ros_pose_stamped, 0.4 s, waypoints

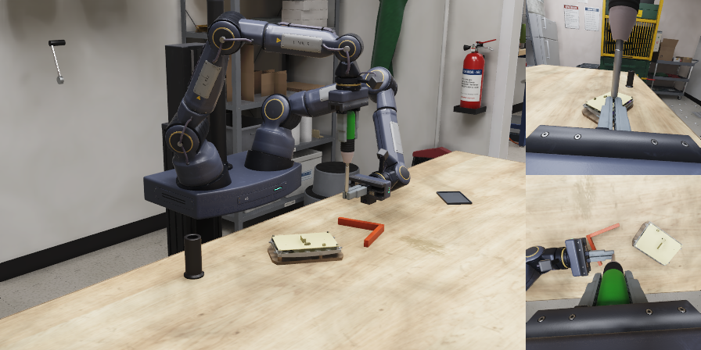R 515 -38 277, 2 1 -100, 1 -100 -1, 36. L 516 -28 114, 0 -100 0, -100 0 0, 2. Base. Camera 1480 -1347 644, -67 69 -28, 72 70 0
right_pose: {position: {x: 0.5148, y: -0.0381, z: 0.2767}, orientation: {x: -1.000, y: -0.006, z: -0.011, w: 0.003}}
right_gripper: {position: 0.0357}
left_pose: {position: {x: 0.5156, y: -0.0282, z: 0.1144}, orientation: {x: 0.500, y: -0.498, z: 0.502, w: 0.500}}
left_gripper: {position: 0.0020}
base: {forward: 0.0000, left: 0.0000, turn_left: 0.000}

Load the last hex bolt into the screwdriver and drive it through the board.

right_pose: {position: {x: 0.5148, y: -0.0381, z: 0.2707}, orientation: {x: -1.000, y: -0.006, z: -0.010, w: 0.001}}
right_gripper: {position: 0.0292}
left_pose: {position: {x: 0.5152, y: -0.0278, z: 0.1156}, orientation: {x: 0.501, y: -0.498, z: 0.501, w: 0.501}}
left_gripper: {position: 0.0033}
base: {forward: -0.0001, left: 0.0001, turn_left: 0.000}
